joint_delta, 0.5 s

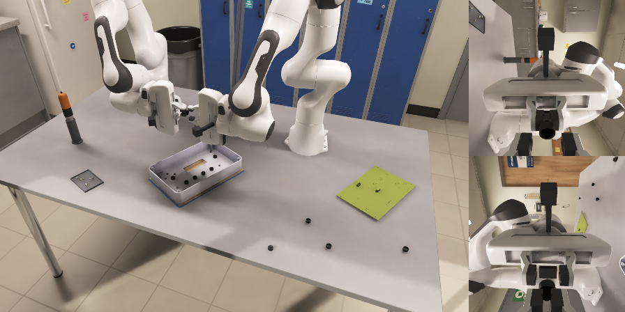R joints -70 19 93 151 103 63 -68, 409 -27 277, 0 100 0, 0 0 -100, 7. L joints -12 1 37 151 112 79 -64, 410 10 276, 0 -100 2, 0 2 100, 28. Camera 1345 541 880, -75 -30 -59, -37 93 -1

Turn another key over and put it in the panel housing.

R500500500500500500500493 L506505505495509495496498
